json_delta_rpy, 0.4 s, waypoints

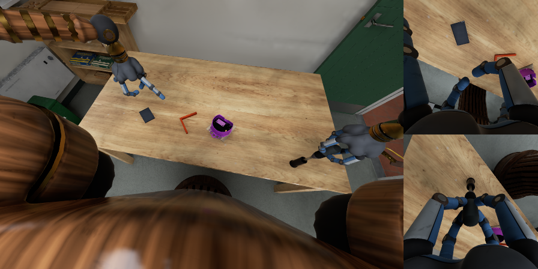R 389 -520 262, 1 2 -100, -1 100 2, 30, tips 0 -25 177, 24 0 177, 0 24 178, -25 0 178. L 539 427 299, 0 0 -100, 97 -23 0, 16, tips 0 18 163, 146 0 158, 0 -18 163, -146 0 157. Base. Camera 94 11 841, 42 8 -90, 18 -98 0

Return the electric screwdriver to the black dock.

{"right": {"position": {"x": 0.3, "y": 0.8, "z": -43.0}, "rotation": {"roll": 0.0, "pitch": 1.0, "yaw": -0.1}, "grip": 0.08, "thumb": {"thumb_x": 2.0, "thumb_y": 21.1, "thumb_z": -12.1}, "index": {"index_x": -25.1, "index_y": 0.2, "index_z": -14.2}, "middle": {"middle_x": -1.1, "middle_y": -29.0, "middle_z": -18.0}, "ring": {"ring_x": 27.9, "ring_y": -1.0, "ring_z": -16.9}}, "left": {"position": {"x": 0.1, "y": -0.1, "z": 0.0}, "rotation": {"roll": -0.2, "pitch": 0.1, "yaw": 0.0}, "thumb": {"thumb_x": 0.0, "thumb_y": -0.9, "thumb_z": 0.1}, "index": {"index_x": -1.0, "index_y": 0.0, "index_z": 1.0}, "middle": {"middle_x": 0.2, "middle_y": 1.3, "middle_z": 0.0}, "ring": {"ring_x": 0.3, "ring_y": 0.0, "ring_z": 0.0}}, "base": {"forward": 0.0, "left": -0.1, "turn_left": 0.0}}
